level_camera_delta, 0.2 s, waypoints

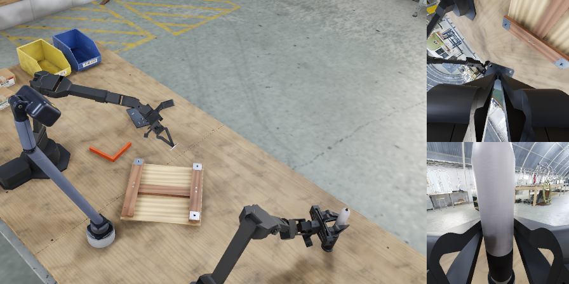R 599 1179 869, 98 0 18, 18 0 -98, 33. L -46 1072 1104, 72 54 -43, -4 65 76, 7. Camera 1339, 7 69 72, 99 -10 0

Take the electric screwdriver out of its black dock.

R500500500500500500490 L500500500500500500493
